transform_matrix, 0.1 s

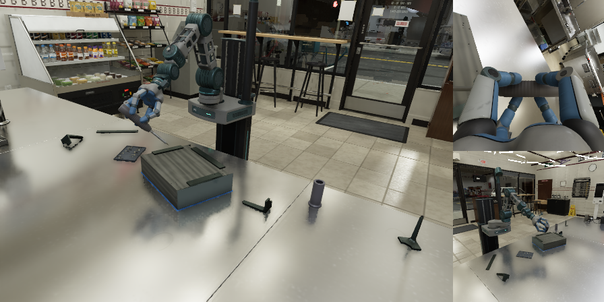R 715 233 1003, 81 26 -52, 37 -92 12, 42, tips 0 -31 155, 31 0 155, 0 30 155, -31 0 155. Base. Camera 1299 1162 1358, -70 -58 -41, -65 76 5
matrix: 0.450 0.367 0.814 0.715 0.287 -0.923 0.257 0.233 0.846 0.118 -0.520 1.003; gripper: 0.042; thumb: 0.000 -0.031 0.155; index: 0.031 0.000 0.155; middle: 0.000 0.030 0.155; ring: -0.031 0.000 0.155
base: 0.000 0.000 0.000

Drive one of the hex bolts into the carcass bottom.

matrix: 0.284 0.455 0.844 0.721 0.376 -0.862 0.338 0.283 0.882 0.222 -0.416 1.015; gripper: 0.027; thumb: 0.000 -0.012 0.147; index: -0.002 -0.001 0.137; middle: 0.003 -0.002 0.137; ring: 0.000 -0.001 0.138
